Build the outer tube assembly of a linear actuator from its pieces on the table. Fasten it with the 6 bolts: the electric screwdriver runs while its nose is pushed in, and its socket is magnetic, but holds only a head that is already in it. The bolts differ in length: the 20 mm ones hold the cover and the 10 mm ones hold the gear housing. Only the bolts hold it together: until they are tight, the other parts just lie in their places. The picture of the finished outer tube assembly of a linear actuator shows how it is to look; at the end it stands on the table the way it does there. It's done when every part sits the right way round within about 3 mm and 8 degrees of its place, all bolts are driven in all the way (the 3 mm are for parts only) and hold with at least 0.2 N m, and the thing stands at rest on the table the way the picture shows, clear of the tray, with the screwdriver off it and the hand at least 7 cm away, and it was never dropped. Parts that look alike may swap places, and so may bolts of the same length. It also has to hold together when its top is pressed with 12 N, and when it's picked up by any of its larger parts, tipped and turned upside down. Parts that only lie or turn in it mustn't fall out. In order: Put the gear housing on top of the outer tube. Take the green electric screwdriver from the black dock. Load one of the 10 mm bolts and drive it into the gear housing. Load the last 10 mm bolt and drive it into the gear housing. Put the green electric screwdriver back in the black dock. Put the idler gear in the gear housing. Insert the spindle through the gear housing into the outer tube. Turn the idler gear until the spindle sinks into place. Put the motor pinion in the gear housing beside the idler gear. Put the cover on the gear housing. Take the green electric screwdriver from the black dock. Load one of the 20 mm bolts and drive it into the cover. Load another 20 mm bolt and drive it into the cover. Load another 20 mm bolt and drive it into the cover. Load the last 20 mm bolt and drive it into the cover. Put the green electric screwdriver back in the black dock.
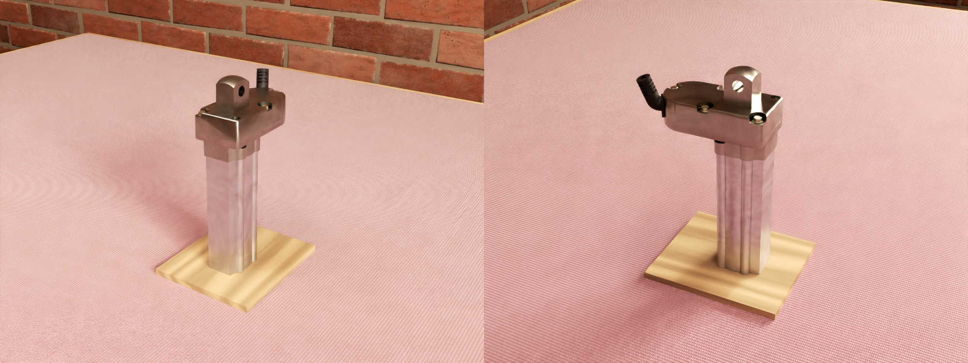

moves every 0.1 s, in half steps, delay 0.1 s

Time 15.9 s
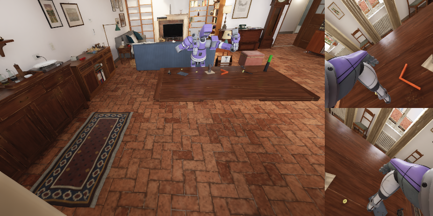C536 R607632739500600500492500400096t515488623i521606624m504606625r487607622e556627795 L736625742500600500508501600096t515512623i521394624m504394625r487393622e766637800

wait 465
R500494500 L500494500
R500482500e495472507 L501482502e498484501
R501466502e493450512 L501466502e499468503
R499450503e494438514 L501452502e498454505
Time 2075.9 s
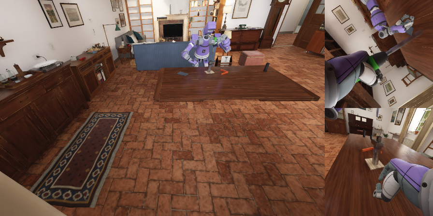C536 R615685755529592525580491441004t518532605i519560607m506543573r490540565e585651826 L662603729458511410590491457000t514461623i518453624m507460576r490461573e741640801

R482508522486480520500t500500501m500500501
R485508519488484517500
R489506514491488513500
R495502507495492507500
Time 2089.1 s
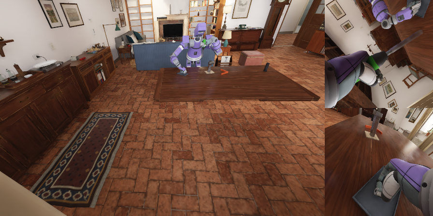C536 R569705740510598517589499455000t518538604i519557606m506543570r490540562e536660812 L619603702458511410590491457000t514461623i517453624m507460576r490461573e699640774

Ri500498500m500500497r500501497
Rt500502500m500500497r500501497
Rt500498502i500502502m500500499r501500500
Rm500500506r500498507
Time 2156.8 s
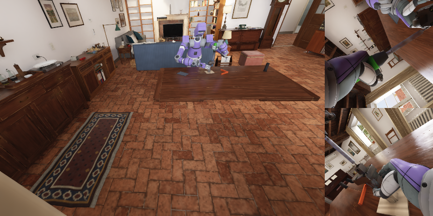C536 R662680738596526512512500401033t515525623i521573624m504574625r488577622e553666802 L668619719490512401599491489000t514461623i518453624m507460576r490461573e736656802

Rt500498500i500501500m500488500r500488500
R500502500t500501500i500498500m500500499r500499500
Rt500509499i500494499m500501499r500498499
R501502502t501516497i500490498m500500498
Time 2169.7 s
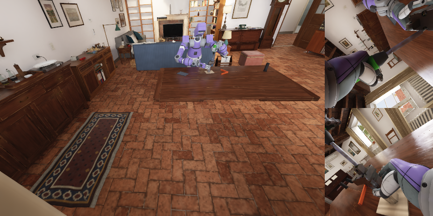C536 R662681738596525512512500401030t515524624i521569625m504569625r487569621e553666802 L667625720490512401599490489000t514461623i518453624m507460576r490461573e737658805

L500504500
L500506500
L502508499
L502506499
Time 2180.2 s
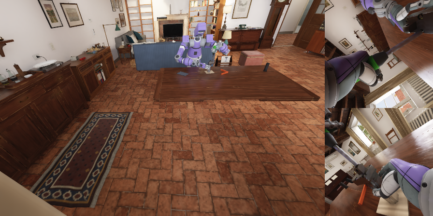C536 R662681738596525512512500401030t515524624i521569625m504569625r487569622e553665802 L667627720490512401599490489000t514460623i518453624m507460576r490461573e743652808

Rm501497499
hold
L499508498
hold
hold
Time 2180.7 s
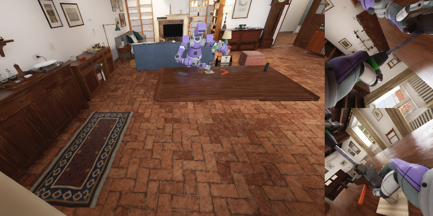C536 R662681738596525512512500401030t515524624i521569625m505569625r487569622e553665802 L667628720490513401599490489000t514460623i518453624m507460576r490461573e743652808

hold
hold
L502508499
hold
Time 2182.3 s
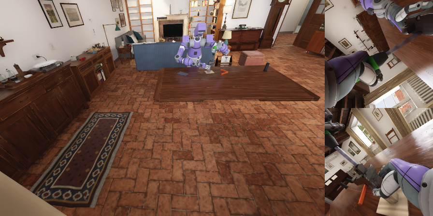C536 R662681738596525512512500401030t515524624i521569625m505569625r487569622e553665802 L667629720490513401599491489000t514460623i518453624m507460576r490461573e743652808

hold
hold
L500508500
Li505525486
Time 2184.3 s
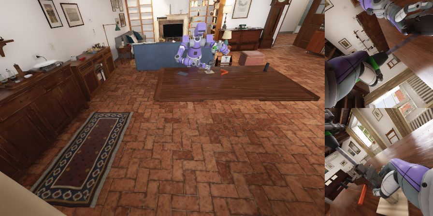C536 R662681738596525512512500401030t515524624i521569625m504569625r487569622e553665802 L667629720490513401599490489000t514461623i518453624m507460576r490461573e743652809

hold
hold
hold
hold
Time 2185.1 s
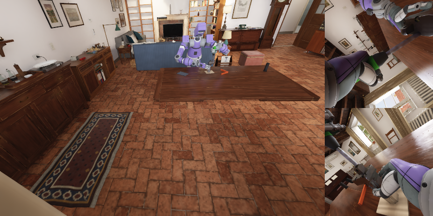C536 R662681738596525512512500401030t515524624i521569625m504569625r487569622e553665802 L667630720490513401599490489000t514461623i518453624m507460576r490461573e743652809

hold
hold
hold
hold
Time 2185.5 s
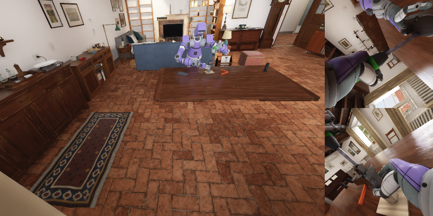C536 R662681738596526512512500401030t515524624i521569625m504569625r487569622e553665802 L667630720490513401599490489000t514461623i518453624m507460576r490461573e743652809

Rm501497500
hold
hold
Rm500497499
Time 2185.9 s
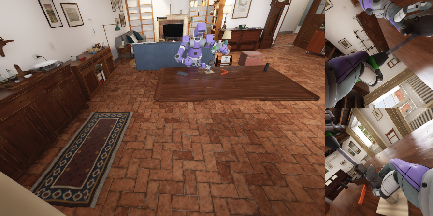C536 R662681738596526512512500401030t515524624i521569625m504570625r487569622e553665802 L668630720491513401599490489000t514461623i518453624m507460575r490461573e743652809

L500510500
hold
hold
L499508498
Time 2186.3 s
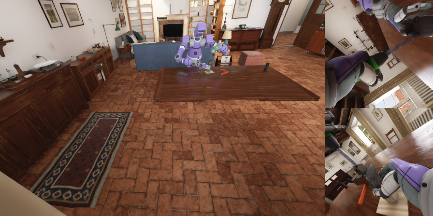C536 R662681738596526512512500401030t515524624i521569625m504569625r487569622e553665802 L667630720490513401599490489000t514461623i518453624m507460576r490461573e743652809

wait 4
Le529454510
hold
hold
hold
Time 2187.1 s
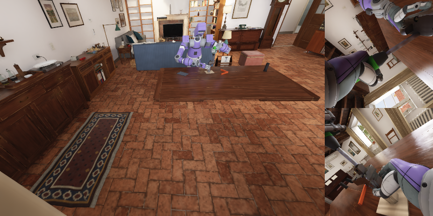C536 R662681738596526512512500401030t515524624i521569625m504569625r487569622e553666802 L667630720490513401599490489000t514461623i518453624m507460576r490461573e746646810

L500506500
L500502500
L500498500
L499494498
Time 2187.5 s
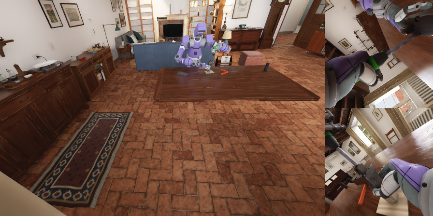C536 R662681738596526512512500401030t515524624i521569625m504569625r487569622e553666802 L667629720490513401599490489000t514461623i518453624m507460576r490461573e746646810

L500486500
L500474500
L501456502
L500446500
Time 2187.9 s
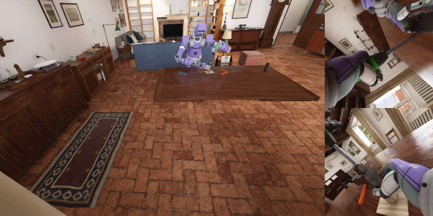C536 R662681738596526512512500401030t515524624i521569625m504569625r487569622e553666802 L667626720490512401599490489000t514461623i518453624m507460576r490461573e746645809

L500438500
L500436500
L500444500
L500460500
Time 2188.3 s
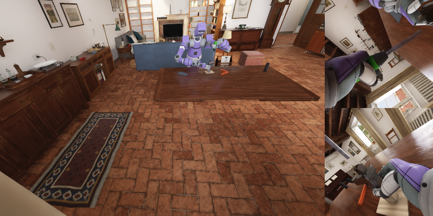C536 R662681738596525512512500401030t515524624i521569625m504569625r487569622e553666802 L667613720490512401599490489000t514461623i518453624m507460576r490461573e745641804

L500474500
hold
hold
hold
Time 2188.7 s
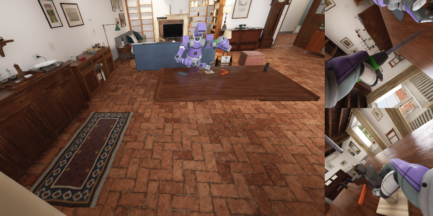C536 R662681738596525512512500401030t515524624i521569625m504569625r487569622e553666802 L667609720490512401599490489000t514461623i518453624m507460576r490461573e743638802

hold
hold
hold
hold
hold
hold
hold
hold
hold
hold
hold
hold
hold
hold
hold
hold
hold
hold
hold
hold
hold
hold
hold
hold
hold
hold
hold
hold
hold
hold
hold
hold
hold
hold
hold
hold
hold
hold
hold
hold
hold
hold
hold
Rr501497499
hold
hold
Rt500516496r500498500
hold
hold
Rr500497499
hold
hold
hold
hold
hold
hold
hold
hold
hold
hold
hold
hold
hold
hold
hold
Ri500493498
hold
hold
hold
hold
Ri500493499
hold
hold
Rm499497499
hold
hold
hold
hold
hold
Rt499516496
Lt508475489
hold
Rm501497499
hold
Li505525486
hold
hold
hold
Rr500498500
hold
hold
Rr500497499
hold
hold
hold
hold
hold
hold
hold
hold
hold
hold
hold
hold
hold
hold
Ri499492498
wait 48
Rt498516496
hold
hold
Rm500498500r500498500
R500506500t499508498i500496499m500499500r500499500
Rt500499500i500501500m500500499r500500499
Rm500501500r500501500
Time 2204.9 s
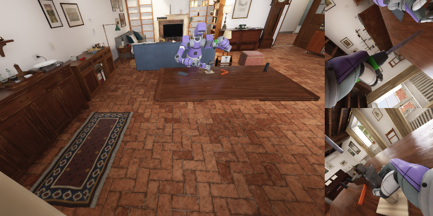C536 R662681738596525512512500401031t516524624i521569625m504570625r488570622e553666802 L667609720490512401599490489000t514461623i518453624m507460576r490461573e744639802

Rt500499500i500502500m500502500r500502500
Rt500498500i500502500m500503500r500503500 L500498500
R500500500t500497500i500503500m500504500r500504500
Rt499492500i500507500m500507500r500508500
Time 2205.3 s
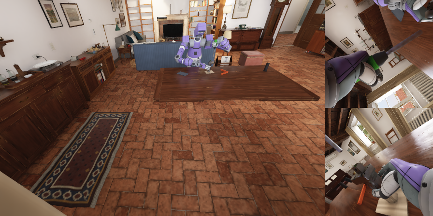C536 R662682738596526512512500401035t516521624i521571625m504572625r488572621e553666802 L667609720490512401599490489000t514461623i518453624m507460576r490461573e743639802

Ri500507500m500506500r500507500
hold
hold
hold
hold
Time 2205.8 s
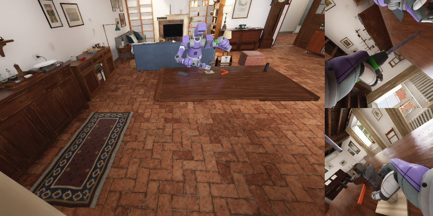C536 R662681738596526512512500401050t515514624i522579625m504579625r487580621e553666802 L667609720490512401599490489000t514461623i518453624m507460576r490461573e743639802

Rt500495500i500506500m500506500r500506500
Rt500494500
Rt500495500
Rm500502500
Ri499501500
Rt500501500i499500500
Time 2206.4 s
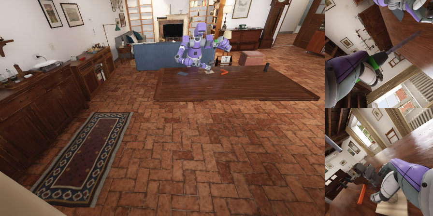C536 R662681738596526512512500401061t515508624i521585625m504585625r487585621e553666802 L667609720490512401599490489000t514461623i518453624m507460576r490461573e743639802

R491498500t500496500i500505500m500505500r500505500
R475492499
R459488498
R449486496r500501500
R443484493
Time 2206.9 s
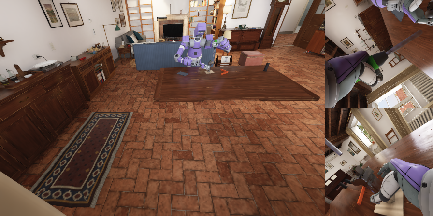C536 R658680738596526512512500401069t515505624i521589625m504589625r487590621e549662801 L667609720490512401599490489000t514461623i518453624m507460576r490461573e743639802

R434482493
R429482492
R439484494
R459490498
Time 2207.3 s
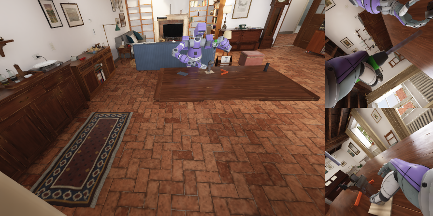C536 R644676736596526511512500401070t515504624i521589625m504590625r487590621e540638797 L667609720490512401599490489000t514461623i518453624m507460576r490461573e743639802

R479494497
hold
hold
R501500502
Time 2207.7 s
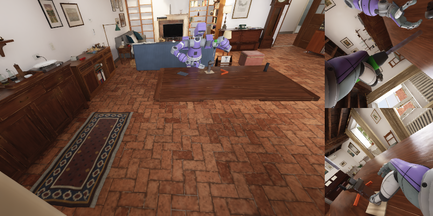C536 R638675735596526512512500401070t515504624i521589625m504590625r487590621e538632797 L667609720490512401599490489000t514461623i518453624m507460576r490461573e743639802

hold
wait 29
R500490500 L510502497
R500472500 L524508490501502502500
R500446500 L547516481501504502500
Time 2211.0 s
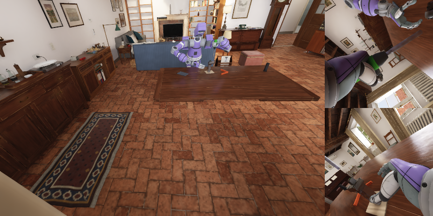C536 R638674736596526512512500401070t515504624i521589625m504590625r487590621e538632797 L668609720490512401599490489000t514461623i518453624m507460576r490461573e744639802

R501424502 L570526474502506499500
R500410500 L585530469502508499500
R500404500 L592532466500508500500
R500414500 L595534462500508500500
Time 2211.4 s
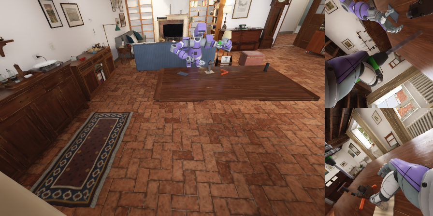C536 R638660736596526512512500401070t515504624i521589625m504590625r487590621e535624798 L681614715486512402598491485000t514461623i518453624m507460576r490461573e749639809

R500436500 L593534463500510500500
R502460499 L591534464502510499500
R502482499 L588532466502508499500
L573526471502506499500
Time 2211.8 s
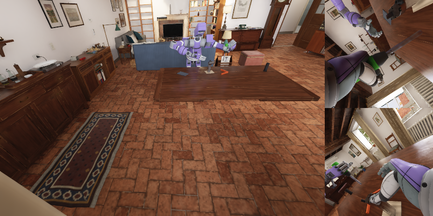C536 R638645735596526512512500401070t515504624i521589625m504590625r487590621e535613800 L701621707479512403597491478000t514461623i518453624m507460576r490461573e748643811

L554520478500504500500
L531512487
L513504494502500499500
hold
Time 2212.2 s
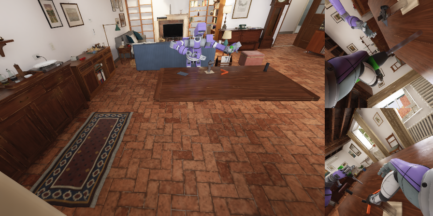C536 R638645735596526512512500401070t515504624i521589625m504590625r487590621e535613800 L714626702475511404596492474000t514461623i518453624m507460576r490461573e746645808

hold
hold
hold
hold
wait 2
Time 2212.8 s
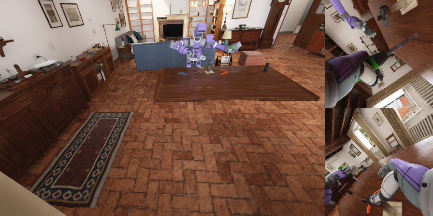C536 R638645735596526512512500401070t515504624i521589625m504590625r487590621e535613800 L714627702476512404596491474000t514461623i518453624m507460576r490461573e745645808

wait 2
B500502500
B500504500
R501500502 B499507500
B499509500
B499512500
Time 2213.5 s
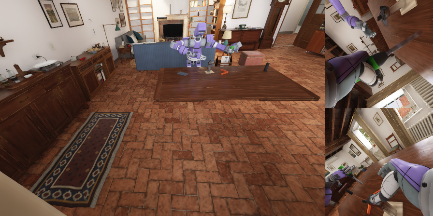C536 R640645735596526512512500401070t515504624i521589625m504590625r487590621e536613800 L715627702476512404596491474000t514461623i518453624m507460576r490461573e747645808

B498514500
B498516500
B498519500
B498521500
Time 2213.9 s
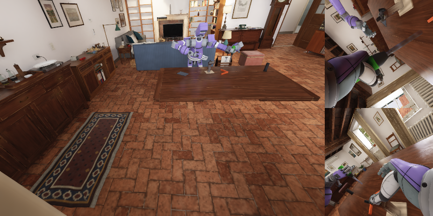C536 R645645736596526512512500401070t515504624i521589625m504590625r487590621e542613800 L721627702476512404596491474000t514461623i518453624m507460576r490461573e753645808

B498523500
B498525500
B497527500
B497528500
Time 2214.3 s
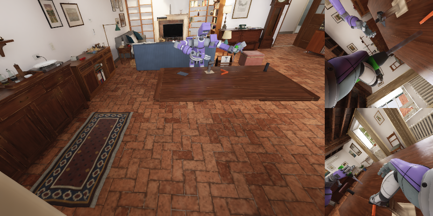C536 R654645736596526512512500401070t515504624i521589625m504590625r487590621e552613800 L730626702476512404596491475000t514461623i518453624m507460576r490461573e763645808

B497530500
B496532500
B496534500
B496535500
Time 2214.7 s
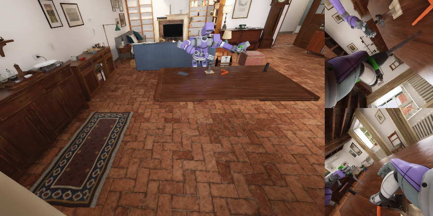C536 R668645736596526512512500401070t515504624i521589625m504590625r487590621e565613800 L744626703476512404596491474000t514461623i518453624m507460576r490461573e776645808

B497536500
B496536500
B496538500
L501498502 B496539500
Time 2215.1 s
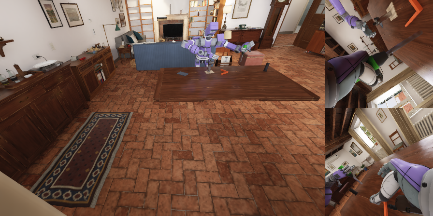C536 R684645736596526512512500401070t515504624i521589625m504590625r487590621e580613801 L759627703476512404596491474000t514461623i518453624m507460576r490461573e791645809

B496541500
B496540500
B496541500
B496540500
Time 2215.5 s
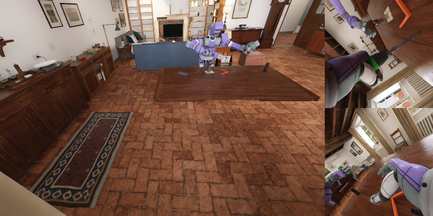C536 R701645737596526512512500401070t515504624i521589625m504590625r487590621e597613801 L776626703476512404596491474000t514461623i518453624m507460576r490461573e808645809

B495542500
B495541500
B496541500
B496540501
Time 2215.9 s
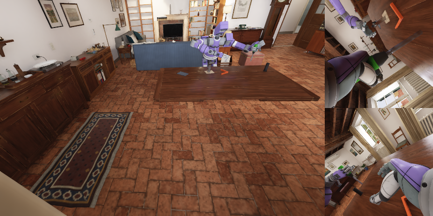C536 R719645737596526512512500401070t515504624i521589625m504590625r487590621e615613802 L794626704476512404596491474000t514461623i518453624m507460576r490461573e826645810

B496540500
B496538500
B496538500
B496537500
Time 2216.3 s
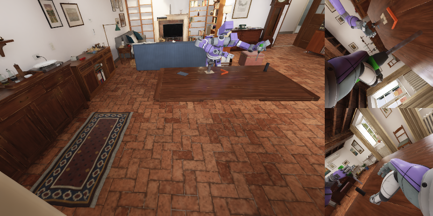C536 R736645738596526512512500401070t515504624i521589625m504590625r487590621e632613802 L812626704476512404596491475000t514461623i518453624m507460576r490461573e843645810

B496536500
B496535500
B497534500
B497532500
